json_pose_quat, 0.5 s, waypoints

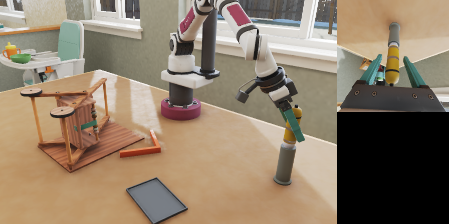R 156 528 918, -32 38 -87, -76 -65 0, 62. Camera 865 758 1261, -66 -64 -40, -69 72 0
{"arm": {"position": [0.156, 0.528, 0.918], "rotation": [0.108, -0.876, 0.406, 0.235], "gripper": 0.062}}

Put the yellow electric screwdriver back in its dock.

{"arm": {"position": [0.160, 0.523, 0.930], "rotation": [0.109, -0.876, 0.407, 0.236]}}
